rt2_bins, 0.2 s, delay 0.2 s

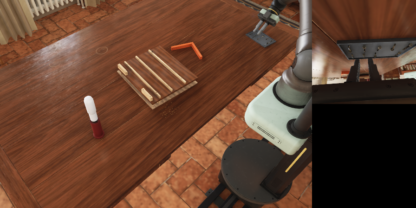R 442 -391 32, 6 75 -65, -100 7 -1, 18. Base. Camera -113 934 963, 47 -43 -77, -68 -73 0

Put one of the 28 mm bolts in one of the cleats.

0 128 129 126 128 128 128 217 128 128 128
